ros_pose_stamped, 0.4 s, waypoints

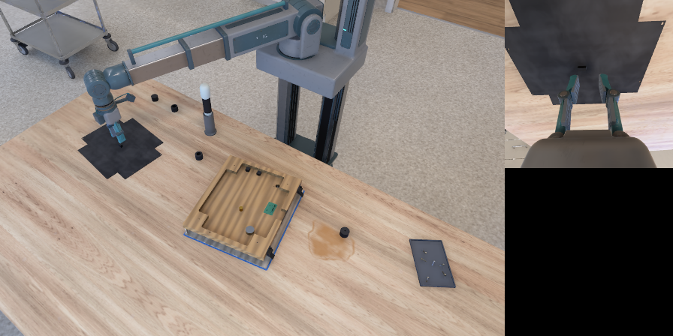R 713 -339 70, -1 0 -100, 13 99 0, 34. Base. Camera 1217 651 1032, -52 -39 -76, -59 81 -2
pose: {position: {x: 0.7126, y: -0.3388, z: 0.0700}, orientation: {x: -0.065, y: -0.998, z: -0.002, w: 0.003}}
gripper: {position: 0.0343}
base: {forward: 0.0000, left: 0.0000, turn_left: 0.000}

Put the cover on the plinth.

pose: {position: {x: 0.7151, y: -0.3515, z: 0.0659}, orientation: {x: -0.065, y: -0.998, z: 0.000, w: 0.003}}
